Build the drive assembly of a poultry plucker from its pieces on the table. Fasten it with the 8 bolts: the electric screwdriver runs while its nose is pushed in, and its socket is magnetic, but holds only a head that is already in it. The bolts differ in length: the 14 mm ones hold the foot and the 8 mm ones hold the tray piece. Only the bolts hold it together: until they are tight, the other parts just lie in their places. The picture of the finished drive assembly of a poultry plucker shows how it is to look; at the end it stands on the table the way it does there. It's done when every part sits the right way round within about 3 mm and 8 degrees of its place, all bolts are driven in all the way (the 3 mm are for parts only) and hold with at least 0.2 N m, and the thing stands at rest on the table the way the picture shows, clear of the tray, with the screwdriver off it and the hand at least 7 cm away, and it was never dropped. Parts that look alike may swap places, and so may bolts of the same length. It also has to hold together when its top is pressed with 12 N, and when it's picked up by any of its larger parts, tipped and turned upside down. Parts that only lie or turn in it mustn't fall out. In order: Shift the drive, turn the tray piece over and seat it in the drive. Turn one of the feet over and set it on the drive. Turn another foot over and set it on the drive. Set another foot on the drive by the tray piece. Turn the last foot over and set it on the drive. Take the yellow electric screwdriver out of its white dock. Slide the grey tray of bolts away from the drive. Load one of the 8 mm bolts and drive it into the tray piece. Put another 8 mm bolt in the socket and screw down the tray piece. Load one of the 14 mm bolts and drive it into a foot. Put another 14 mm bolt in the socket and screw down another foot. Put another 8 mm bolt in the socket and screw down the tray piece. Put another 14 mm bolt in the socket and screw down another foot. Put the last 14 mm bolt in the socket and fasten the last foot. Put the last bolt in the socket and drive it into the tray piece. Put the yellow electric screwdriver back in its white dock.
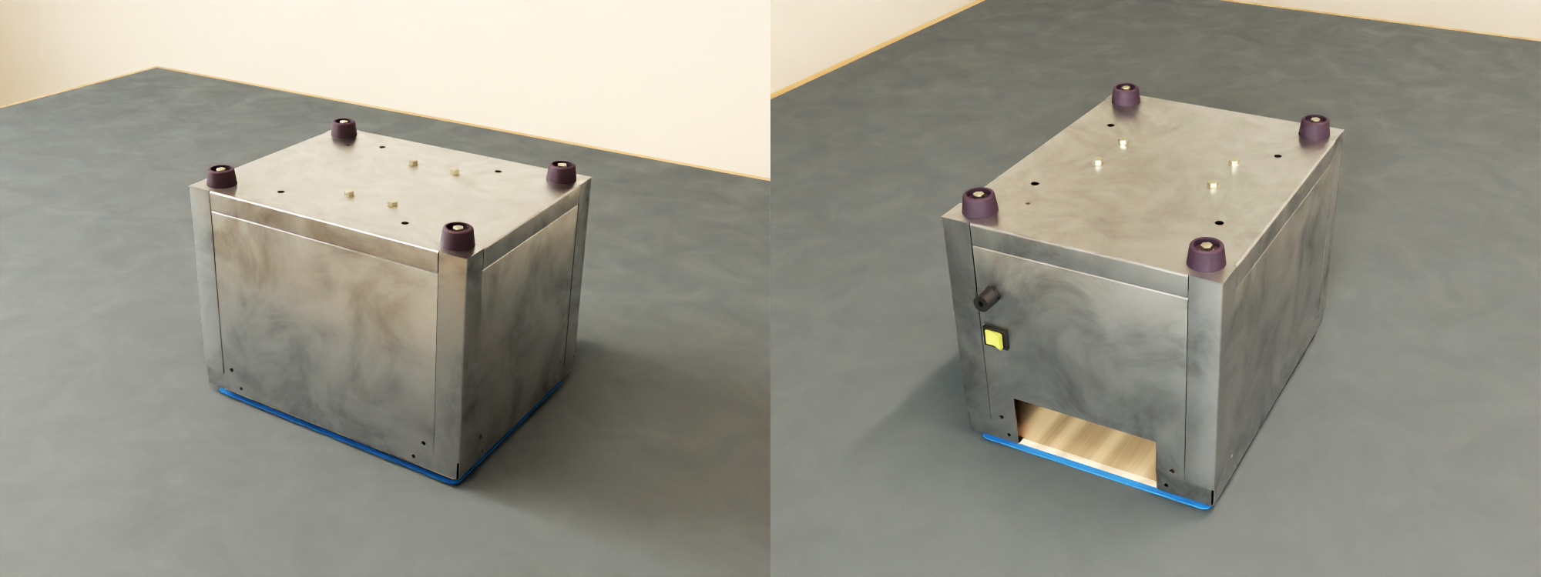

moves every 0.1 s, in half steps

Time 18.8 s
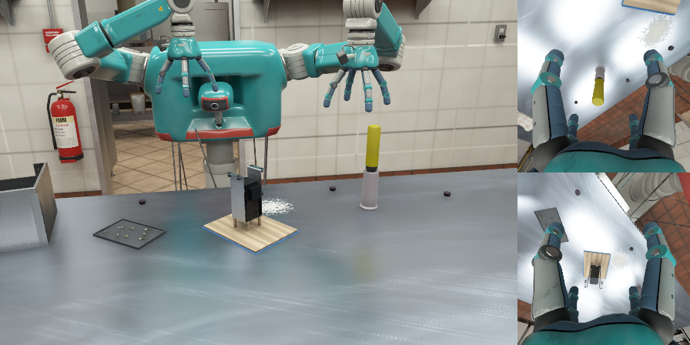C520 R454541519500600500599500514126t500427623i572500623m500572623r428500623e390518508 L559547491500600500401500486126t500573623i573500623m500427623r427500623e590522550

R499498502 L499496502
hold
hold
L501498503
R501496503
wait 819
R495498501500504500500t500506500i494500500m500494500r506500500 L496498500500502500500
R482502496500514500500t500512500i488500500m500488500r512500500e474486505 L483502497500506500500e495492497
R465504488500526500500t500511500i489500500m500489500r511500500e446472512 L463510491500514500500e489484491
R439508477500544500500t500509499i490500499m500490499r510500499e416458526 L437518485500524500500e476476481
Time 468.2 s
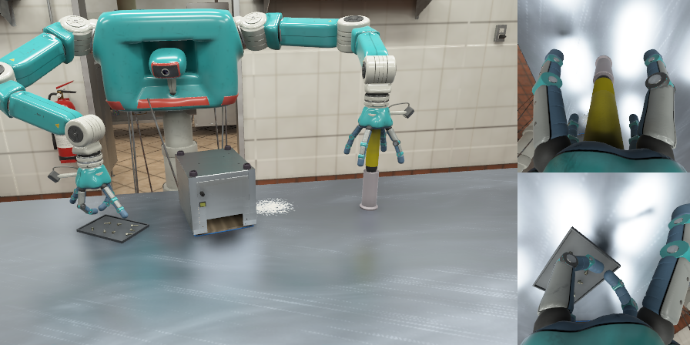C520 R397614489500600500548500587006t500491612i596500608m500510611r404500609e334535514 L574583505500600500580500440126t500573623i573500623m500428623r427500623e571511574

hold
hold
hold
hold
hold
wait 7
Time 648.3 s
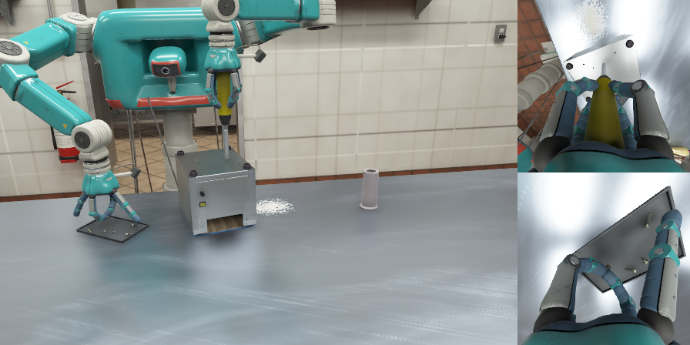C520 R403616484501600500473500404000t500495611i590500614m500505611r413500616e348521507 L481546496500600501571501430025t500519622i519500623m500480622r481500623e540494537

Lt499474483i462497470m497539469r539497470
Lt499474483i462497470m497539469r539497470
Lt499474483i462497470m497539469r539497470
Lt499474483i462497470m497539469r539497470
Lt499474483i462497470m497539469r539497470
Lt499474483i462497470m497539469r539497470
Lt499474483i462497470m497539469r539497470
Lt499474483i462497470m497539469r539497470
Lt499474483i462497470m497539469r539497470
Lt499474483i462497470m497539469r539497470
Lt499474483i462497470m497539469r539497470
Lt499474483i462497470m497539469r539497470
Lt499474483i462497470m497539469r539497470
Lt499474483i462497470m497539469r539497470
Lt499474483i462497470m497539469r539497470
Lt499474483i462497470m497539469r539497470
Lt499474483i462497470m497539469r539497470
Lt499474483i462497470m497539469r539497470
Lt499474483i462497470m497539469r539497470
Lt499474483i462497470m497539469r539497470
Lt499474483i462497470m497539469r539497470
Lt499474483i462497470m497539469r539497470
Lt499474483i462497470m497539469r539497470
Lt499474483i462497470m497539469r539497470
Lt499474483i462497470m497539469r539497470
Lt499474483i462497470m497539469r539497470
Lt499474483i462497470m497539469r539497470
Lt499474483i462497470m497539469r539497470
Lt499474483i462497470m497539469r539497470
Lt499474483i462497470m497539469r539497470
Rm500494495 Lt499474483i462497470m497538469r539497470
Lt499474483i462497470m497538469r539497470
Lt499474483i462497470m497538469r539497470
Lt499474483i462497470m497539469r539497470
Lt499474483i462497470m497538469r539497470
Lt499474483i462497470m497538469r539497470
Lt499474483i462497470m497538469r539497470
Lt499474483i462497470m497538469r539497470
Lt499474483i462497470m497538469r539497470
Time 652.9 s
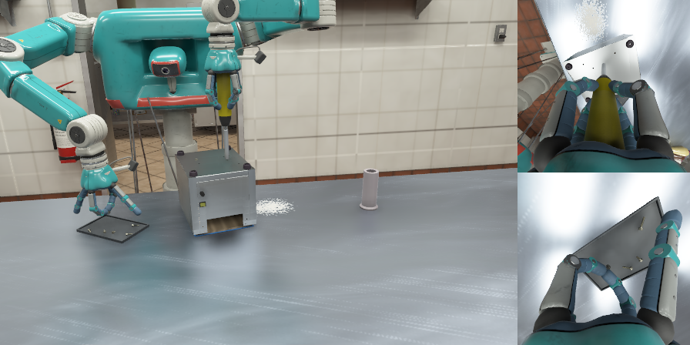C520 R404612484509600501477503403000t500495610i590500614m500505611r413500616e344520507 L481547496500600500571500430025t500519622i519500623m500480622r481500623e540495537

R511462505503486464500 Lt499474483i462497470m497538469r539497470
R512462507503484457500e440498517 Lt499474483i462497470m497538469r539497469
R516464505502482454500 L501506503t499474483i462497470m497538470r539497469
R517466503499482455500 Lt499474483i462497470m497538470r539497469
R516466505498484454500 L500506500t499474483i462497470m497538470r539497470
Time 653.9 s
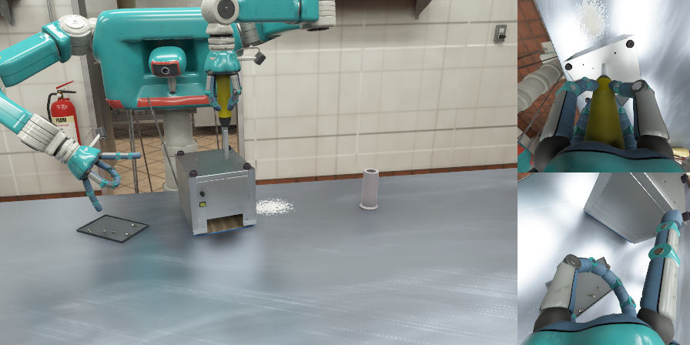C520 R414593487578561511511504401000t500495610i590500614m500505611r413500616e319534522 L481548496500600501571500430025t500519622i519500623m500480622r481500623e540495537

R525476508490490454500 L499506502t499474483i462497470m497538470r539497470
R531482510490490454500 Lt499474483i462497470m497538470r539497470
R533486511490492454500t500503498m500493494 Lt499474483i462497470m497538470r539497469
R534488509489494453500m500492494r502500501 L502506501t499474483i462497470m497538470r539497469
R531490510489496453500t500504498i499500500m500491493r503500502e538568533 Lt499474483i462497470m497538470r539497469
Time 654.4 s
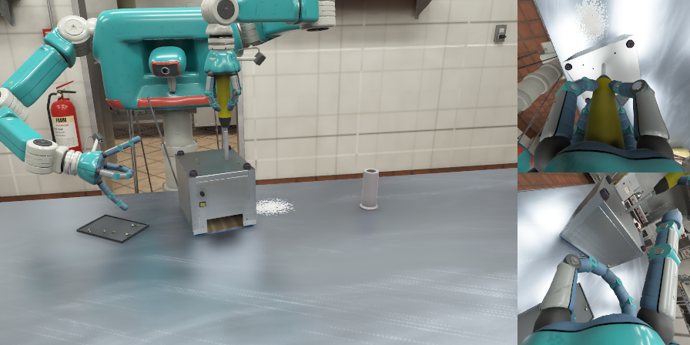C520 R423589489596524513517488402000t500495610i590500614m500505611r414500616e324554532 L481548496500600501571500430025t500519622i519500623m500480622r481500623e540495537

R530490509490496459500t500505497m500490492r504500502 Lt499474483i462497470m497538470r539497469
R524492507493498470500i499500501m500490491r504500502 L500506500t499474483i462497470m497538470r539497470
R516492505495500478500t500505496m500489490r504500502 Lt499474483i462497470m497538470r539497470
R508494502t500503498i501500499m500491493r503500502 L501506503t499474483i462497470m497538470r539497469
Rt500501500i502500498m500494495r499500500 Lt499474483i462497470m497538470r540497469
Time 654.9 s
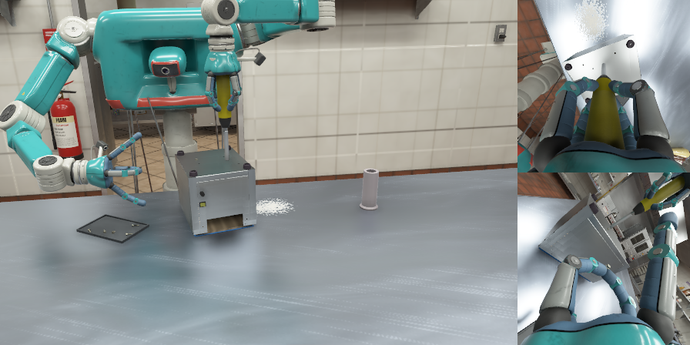C520 R428587490599504514514480403000t500496610i587500616m500505611r419500619e332564537 L481548496500600501572501430025t500519622i519500623m500480622r481500623e540495537

Ri503500498r497500499 Lt499474483i462497470m497538470r539497469
Ri501500499r496500498 Lt499474483i462497470m497538470r539497470
Rt500502499i499500500r496500498 Lt499474483i462497470m497538470r539497470
Ri499500500m500493494r498500499 Lt499474483i462497470m497538470r539497470
Rt500503498i498500501m500492493r500500499 Lt499474483i462497470m497538470r539497469
Ri497500502m500491492r500500499 Lt499474483i462497470m497538470r539497470
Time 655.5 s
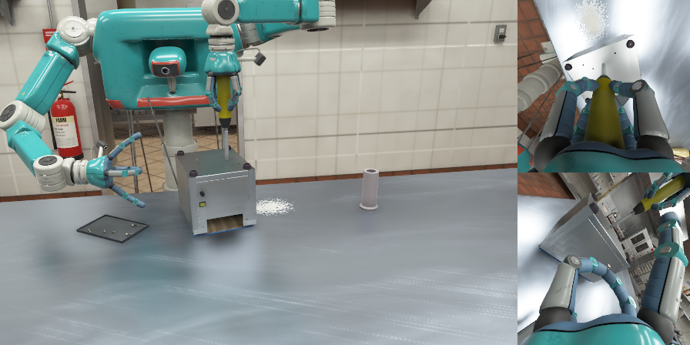C520 R428587490599504514514480403000t500496611i587500615m500505611r415500617e332564537 L481548496500600501571500430025t500519622i519500623m500480622r481500623e540495537

Rt500504497i496500503r501500501 Lt499474483i462497470m497538470r539497470
Ri495500503m500490491r503500502 Lt499474483i462497470m497538470r539497470
Rt500505497i496500503m500489490r505500503 Lt499474483i462497470m497538470r539497469
Rt500505496i496500502m500488489r502500501 Lt499474483i462497470m497538470r539497469
Rt500506496i496500502r503500502 L499502502t499474483i462497470m497538470r539497470
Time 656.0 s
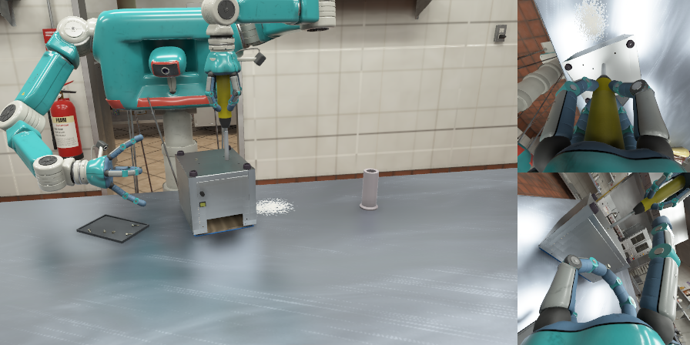C520 R428587490599504514514480403000t500496610i581500619m500505611r418500619e332564537 L481548496500600501571500430025t500519622i519500623m500480622r481500623e540495537

Ri497500501m500487488r504500502 L499496502t499474483i462497470m497538470r539497470
Ri497500502r504500502 L499486502t499474483i462497470m497538470r539497470
Ri497500501 L497476501t499474483i462497470m497538470r539497469
Rr503500501 L488466500t499474483i462497470m497538470r539497470
L478460501t499474483i462497470m497538470r539497469
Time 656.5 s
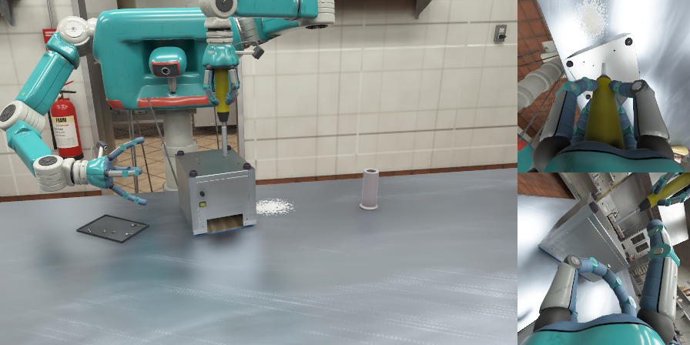C520 R428587490599504514514480403000t500496610i576500621m500505611r423500621e332564537 L479543496500600501571501430025t500519622i519500623m500480622r481500623e539493537

L477470500t499474483i462497470m497538470r539497469
L482482498t499474483i462497470m497538470r539497469
Ri499500501r501500500 L490490501t499474483i462497470m497538470r539497469
Lt499474483i462497470m497538470r539497469
R501496503 Lt499474483i462497470m497538470r539497469
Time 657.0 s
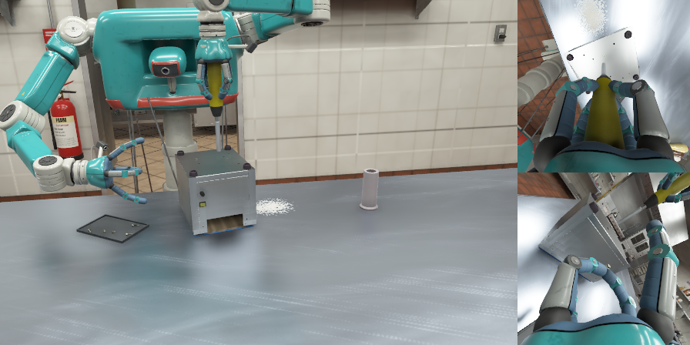C520 R428587490599504514514480403000t500496610i575500622m500505611r425500622e332564537 L476541496500600501571501430025t500519622i519500623m500480622r481500623e536492535

Lt499474483i462497470m497538470r539497469
Lt499474483i462497470m497538470r539497469
Lt499474483i462497470m497538470r539497469
Lt499474483i462497470m497538470r539497469
L499494502t499474483i462497470m497538470r539497469
Lt499474483i462497470m497538470r539497469
Lt499474483i462497470m497538470r539497469
Lt499474483i462497470m497538470r539497469
Lt499474483i462497470m497538470r539497469
Lt499474483i462497470m497538470r539497469
Lt499474483i462497470m497538470r539497469
Lt499474483i462497470m497538470r539497469
Rm500486487 Lt499474483i462497470m497538470r539497469
Lt499474483i462497470m497538470r539497469
Lt499474483i462497470m497538470r539497469
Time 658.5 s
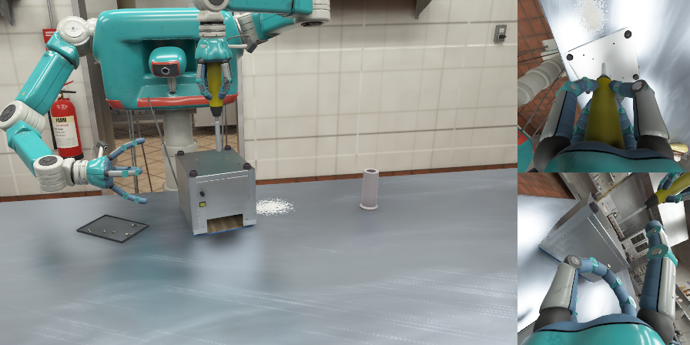C520 R428587490599504514514480403000t500496610i575500622m500505611r425500622e332564537 L476541496500600501571501430025t500519622i519500623m500480622r481500623e536492535

Lt499474483i462497470m497538470r539497469
Lt499474483i462497470m497538470r539497469
Lt499474483i462497470m497538470r539497469
Lt499474483i462497470m497538470r539497469
Lt499474483i462497470m497538470r539497469
Lt499474483i462497470m497538470r539497469
Lt499474483i462497470m497538470r539497469
Lt499474483i462497470m497538470r539497469
Lt499474483i462497470m497538470r539497469
Lt499474483i462497470m497538470r539497469
Lt499474483i462497470m497538470r539497469
Lt499474483i462497470m497538470r539497469
Lt499474483i462497470m497538470r539497469
Lt499474483i462497470m497538470r539497469
Lt499474483i462497470m497538470r539497469
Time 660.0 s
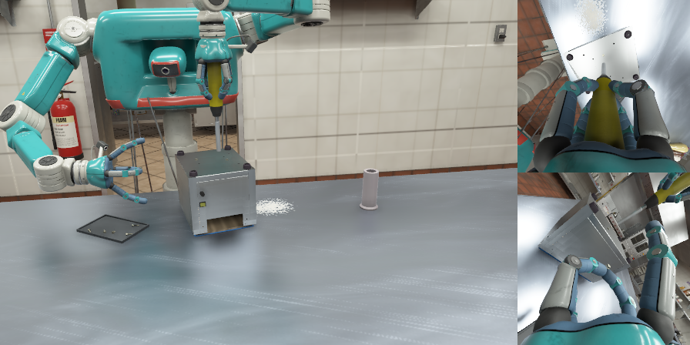C520 R428587490599504514514480403000t500496610i575500622m500505611r425500622e332564537 L476541496500600501571501430025t500519622i519500623m500480622r481500623e536492535

Lt499474483i462497470m497538470r539497469
Lt499474483i462497470m497538470r539497469
Lt499474483i462497470m497538470r539497469
Lt499474483i462497470m497538470r539498469
Lt499474483i462497470m497538470r539498469
Lt499474483i462497470m497538470r539498469
Lt499474483i462497470m497538470r539498469
Lt499474483i462497470m497538470r539498469
Lt499474483i462497470m497538470r539498469
Lt499474483i462497470m496538470r539498469
Rt500505497 Lt499474483i462497470m496538470r539498469
Lt499474483i462497470m496538470r539498469
Lt499474483i462498470m496538470r539498469
Lt499474483i462498470m496538470r539498469
Lt499474483i462498470m496538470r539498469
Rm500486486 Li462498470m496538470r539498469
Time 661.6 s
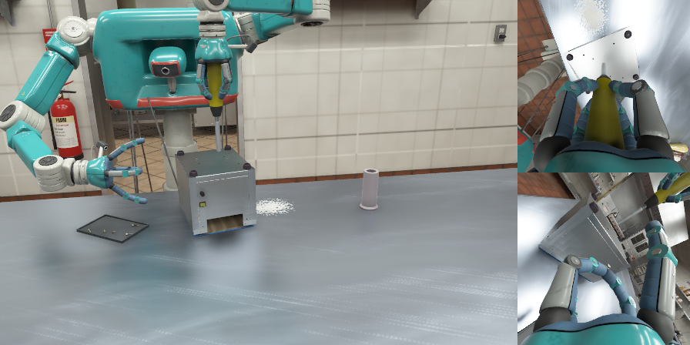C520 R428587490599504514514480403000t500496611i575500622m500505611r425500622e332564537 L476541496500600501571501430025t500519622i519500623m500480622r481500623e536492535

Li462498470m496538470r539498469
Li462498470m496538470r539498469
Li462498470m496538470r539498469
Li462498470m496538470r539498469
Li462498470m496538470r539498469
Li462498470m496538470r539498469
Lt499474483i462498470m496538471r539498469
Lt499474483i462498470m496538471r539498469
Lt499474483i462498470m496538471r539498469
Li462498470m496538470r539498469
Li462498470m496538470r539498469
L499494502t499474483i462498470m496538471r539498469
L486494501500504500500t499474483i462498470m496538471r539498469
L469494497500508500500t499474483i462498470m496538471r539498469
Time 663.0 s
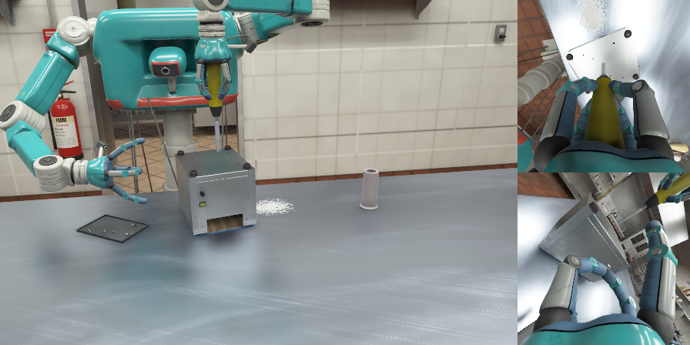C520 R428587490599504514514480403000t500496611i575500622m500505611r425500622e332564537 L475541495500600501571501429025t500519622i519500623m500480622r481500623e535492535

L444492492498514499500t499474483i462498470m496538471r539498469
L426490487498520499500i462498470m496538470r539498469
L412490486500524500500i462498470m496538470r539498469
L408492486500526500500t499474483i462498470m496538471r539498469
L410494487499526502500t499474483i462498470m496538471r539498469
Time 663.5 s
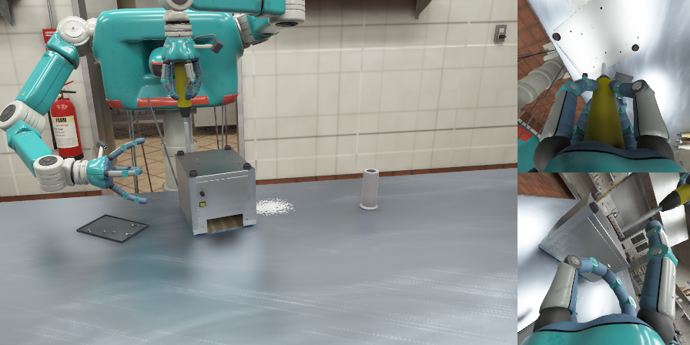C520 R428587490599504514514480403000t500496611i575500622m500505611r425500622e332564537 L455540492500600501556501417025t500519622i519500623m500480622r481500623e517491528

L411498488499522502500t499474483i462498470m496538471r539498469
L419502490497514501500t499474483i462498470m496538471r539498469
L426510495498508499500t499474483i462498470m496538471r539498469
L438514497500504500500t499474483i462498470m496538471r539498469
L451516500t499474483i462498470m496538471r539498469
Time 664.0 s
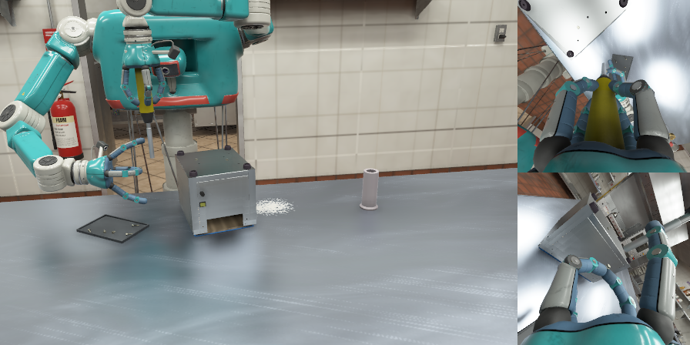C520 R428587490599504514514480403000t500496611i575500622m500505611r425500622e332564537 L434543489500600501545500411025t500519622i519500623m500480622r481500623e496493525

L463514503t499474483i462498470m496538471r539498469
L474510505t499474483i462498470m496538471r539498469
L485506505t499474483i462498470m496538471r539498469
L493502503t499474483i462498470m496538471r539498469
Lt499474483i462498470m496538471r539498469
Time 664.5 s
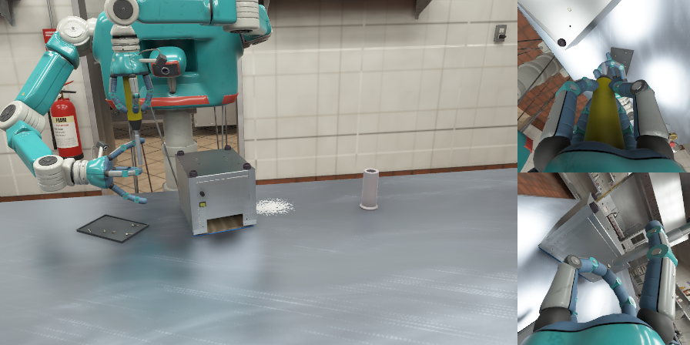C520 R428587490599504514514480403000t500496611i575500622m500505611r425500622e332564537 L428547490500600501545501411025t500519622i519500623m500480622r481500623e490495526

Lt499474483i462498470m496538471r539498469
Lt499474483i462498470m496538471r539498469
Lt499474483i462498470m496538471r539498469
Lt499474483i462498470m496538471r539498469
Lt499474483i462498470m496538471r539498469
Lt499474483i462498470m496538471r539498469
Lt499474483i462498470m496538471r539498469
Lt499474483i462498470m496538471r539498469
Lt499474483i462498470m496538471r539498469
Lt499474483i462498470m496538471r539498469
Lt499474483i462498470m496538471r539498469
Rm500486485 Lt499474483i462498470m496538471r539498469
Lt499474483i462498470m496538471r539498469
Lt499474483i462498470m496538471r539498469
Lt499474483i462498470m496538471r539498469
Lt499474483i462498470m496538471r539498469
Lt499474483i462498470m496538471r539498469
Lt499474483i462498470m496538471r539498469
Lt499474483i462498470m496538471r539498469
Lt499474483i462498470m496538471r539498469
Rm500485485 Lt499474482i462498470m496538471r539498469
Lt499474482i462498470m496538471r539498469
Rt500505498 Lt499474483i462498470m496538471r539498469
Lt499474483i462498470m496538471r539498469
Lt499474483i462498470m496538471r539498469
Lt499474483i462498470m496538471r539498469
Lt499474483i462498470m496538471r539498469
Lt499474483i462498470m496538471r539498469
Lt499474483i462498470m496538471r539498469
Lt499474483i462498470m496538471r539498469
Lt499474483i462498470m496538471r539498469
Lt499474483i462498470m496538471r539498469
Lt499474483i462498470m496538471r539498469
Lt499474483i462498470m496538471r539498469
Lt499474483i462498470m496538471r539498469
Lt499474483i462498470m496538471r539498469
Lt499474483i462498470m496538471r539498469
Lt499474483i462498470m496538471r539498469
Lt499474483i462498470m496538471r539498469
Lt499474483i462498470m496538471r539498469
Rm500485484 Lt499474483i462498470m496538471r539498469
Lt499474483i462498470m496538471r539498469
Lt499474483i462498470m496538471r539498469
Lt499474483i462498470m496538471r539498469
Lt499474483i462498470m496538471r539498469
Rt500504498 Lt499474483i462498470m496538471r539498469
Lt499474483i462498470m496538471r539498469
Lt499474483i462498470m496538471r539498469
L501496503t499474483i462498470m496538471r539498469
L500502504t499474483i462498470m496538471r539498469
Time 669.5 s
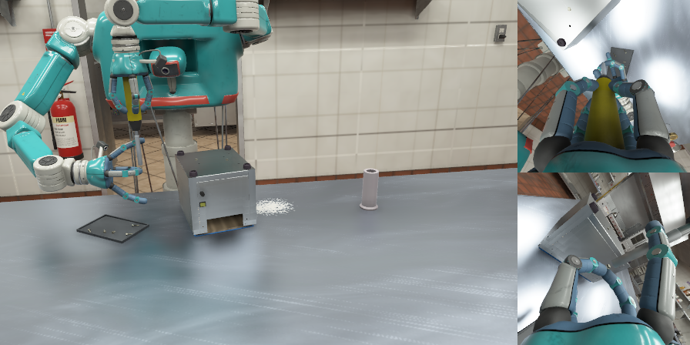C520 R428587490599504514514480403000t500496611i575500622m500505611r425500622e332564537 L428547490500600501545501411025t500519622i519500623m500480622r481500623e490495525

L500508504t499474483i462498470m496538471r539498469
L498506503t499474483i462498470m496538471r539498469
L499502502t499474482i462498470m496538471r539498469
L499500502t499474483i462498470m496538471r539498469
Rt500503498m500486485 L501500503t499474483i462498470m496538471r539498469
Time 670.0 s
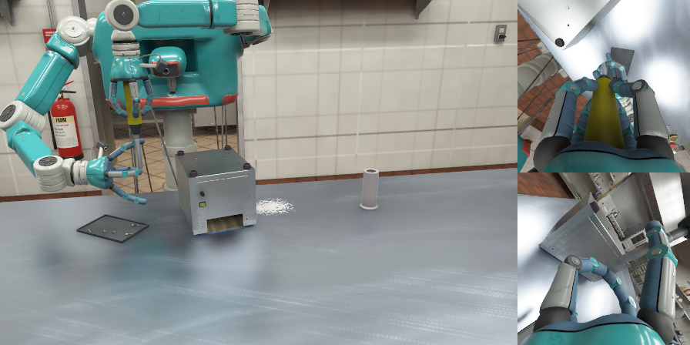C520 R428587490599504513514480403000t500496611i575500622m500505611r425500622e332564537 L428550490500600500545500411025t500519622i519500623m500480622r481500623e490496525

Rt500501500i503500499m500490491r497500499 L501500503t499474483i462498470m496538471r539498469
Ri506500497m500493494r494500497 Lt499474482i462498470m496538471r539498469
Ri508500496r492500496 Lt499474482i462498470m496538471r539498469
Ri508500495m500493493r492500496 Lt499474482i462498470m496538471r539498469
Rt500502499i506500496r493500497 Lt499474483i462498470m496538471r539498469
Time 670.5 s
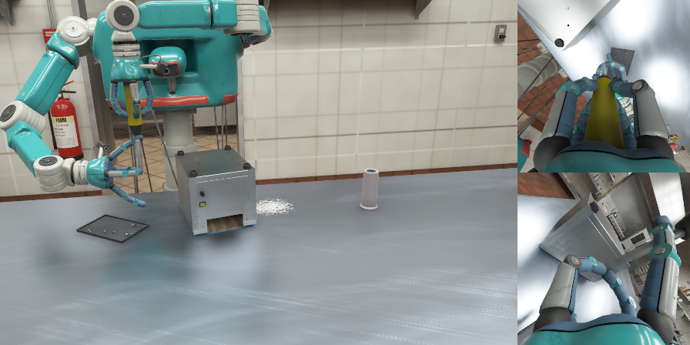C520 R428587490599504514514480403000t500495612i583500618m500505611r417500618e332564537 L428550490500600500545500411025t500519622i519500623m500480622r481500623e490497525

Rt500503498m500492492r496500498 L499498502t499474483i462498470m496538471r539498469
Ri501500499m500491492r500500499 Lt499474483i462498470m496538471r539498469
Rt500504498i499500501m500490491r501500500 Lt499474483i462498470m496538471r539498469
Rt500504497i498500502m500489490r503500502 L501496503t499474483i462498470m496538471r539498469
Rt500505497i497500502r503500502 Lt499474483i462498470m496538471r539498469
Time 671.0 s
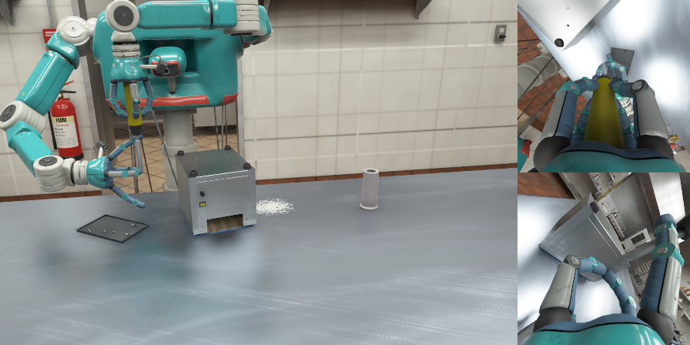C520 R428587490599504514514480403000t500495611i585500617m500505611r415500617e332564537 L428550490500600500545500411025t500519622i519500623m500480622r481500623e490497525

Rt500505496i496500502m500488488r504500503 Lt499474482i462498470m496538471r539498469
Rt500506496m500487488r504500502 Lt499474482i462498470m496538471r539498469
Ri496500502m500486487r504500502 Lt499474483i462498470m496538471r539498469
Rt500506496i496500502 Lt499474483i462498470m496538471r539498469
Ri496500502r504500502 Lt499474483i462498470m496538471r539498469
